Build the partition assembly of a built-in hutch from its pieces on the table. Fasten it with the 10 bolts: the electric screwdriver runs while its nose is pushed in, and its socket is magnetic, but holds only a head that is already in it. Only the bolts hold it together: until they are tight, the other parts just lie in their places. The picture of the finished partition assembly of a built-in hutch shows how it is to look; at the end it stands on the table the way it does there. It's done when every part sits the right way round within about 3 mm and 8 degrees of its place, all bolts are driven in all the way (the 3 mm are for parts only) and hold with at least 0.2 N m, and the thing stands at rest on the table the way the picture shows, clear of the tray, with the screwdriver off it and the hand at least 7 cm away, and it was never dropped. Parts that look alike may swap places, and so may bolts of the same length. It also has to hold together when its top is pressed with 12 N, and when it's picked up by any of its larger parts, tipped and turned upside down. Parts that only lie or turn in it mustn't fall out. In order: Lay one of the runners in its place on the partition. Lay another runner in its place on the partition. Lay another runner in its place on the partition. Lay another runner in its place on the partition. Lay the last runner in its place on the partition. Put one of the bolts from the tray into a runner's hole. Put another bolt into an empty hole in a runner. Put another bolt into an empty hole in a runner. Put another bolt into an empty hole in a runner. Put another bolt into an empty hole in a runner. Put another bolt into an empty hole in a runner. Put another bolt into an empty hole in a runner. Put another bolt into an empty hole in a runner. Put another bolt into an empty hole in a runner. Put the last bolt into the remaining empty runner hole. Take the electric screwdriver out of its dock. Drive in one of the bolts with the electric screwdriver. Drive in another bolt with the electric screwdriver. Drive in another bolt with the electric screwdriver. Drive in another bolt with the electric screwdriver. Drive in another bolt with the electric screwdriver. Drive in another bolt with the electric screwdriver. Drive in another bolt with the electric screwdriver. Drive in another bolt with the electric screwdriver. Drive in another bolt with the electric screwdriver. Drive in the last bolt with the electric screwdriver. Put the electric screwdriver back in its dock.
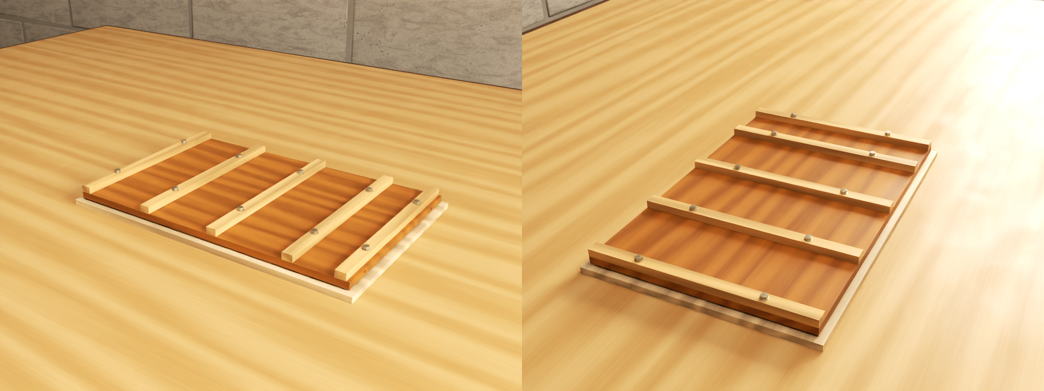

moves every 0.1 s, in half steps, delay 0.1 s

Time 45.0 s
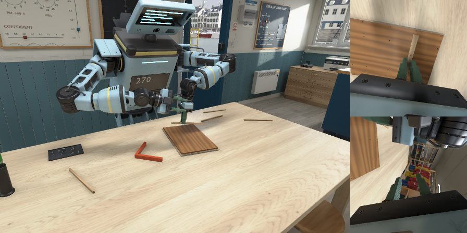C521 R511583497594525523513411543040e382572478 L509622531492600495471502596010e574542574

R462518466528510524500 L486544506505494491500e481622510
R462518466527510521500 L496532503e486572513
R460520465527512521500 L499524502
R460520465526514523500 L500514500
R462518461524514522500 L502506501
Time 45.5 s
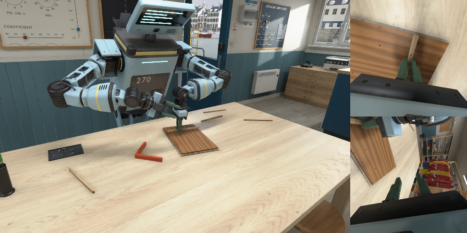C521 R500589487590539522536408516040e374567479 L505633532500600499466501594010e570565574

R464520462525514520500 L502502501
R463520464525516520500
R462518466524516522500
R462518466524516522500
R462518466524518522500
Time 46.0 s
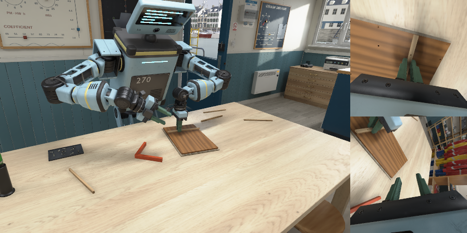C521 R491593478584550520553415491040e368562480 L506633532500600499467501594010e570565574

R462518466523520521500
R462518466523520521500
R463520464523520521500
R462518461521522520500
R461518463521522520500
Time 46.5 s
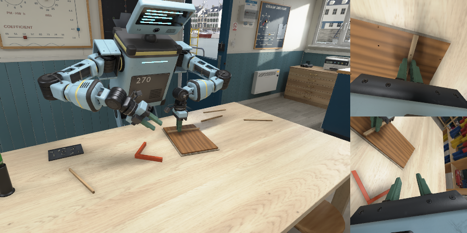C521 R479599468575563519565435460040e365559481 L506633532500600499467501594010e570565574

R460518465521522520500
R460518465518524521500
R458516464518524521500
R458516464519524519500
R460516465517526518500
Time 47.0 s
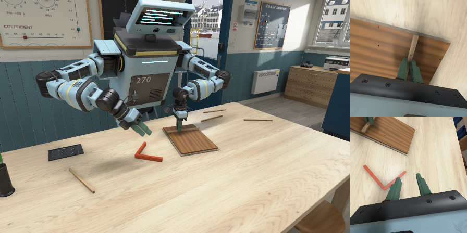C521 R468603457565574516564458435040e363557482 L506633532500600499467501594010e570565574

R460516465516526520500e499486497
R460516465516526520500
R460516465515528519500
R460518465514528521500
R458518464512528520500
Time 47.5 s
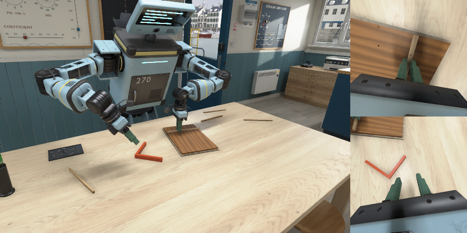C521 R457608448555583513550480416040e362554481 L506633532500600499467501594010e570565574

R459516467513528518500
R457516466513530518500
R458518464510530519500
R461520463510530519500
R463518464509530516500
